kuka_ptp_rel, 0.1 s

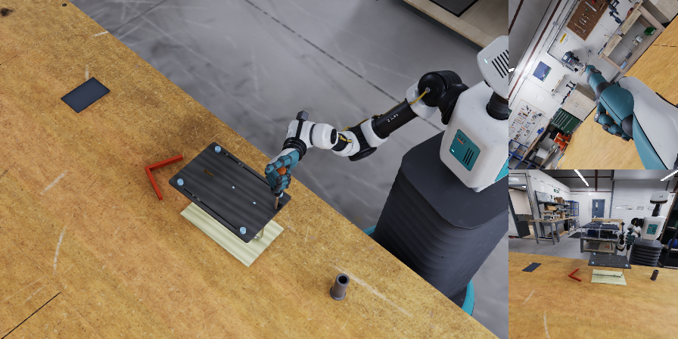R joints 28 19 119 57 -50 73, 583 -144 366, 28 96 7, 96 -29 3, 0, tips 64 96 80, 22 32 66, 5 30 65, -11 31 68, -28 39 71. Torso joints 287. Base. Camera 1193 520 1703, -35 -47 -81, -84 54 5

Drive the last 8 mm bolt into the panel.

PTP_REL {A1 -0.05, A2 -0.34, A3 -0.10, A4 -0.13, A5 -0.06, A6 -0.26}
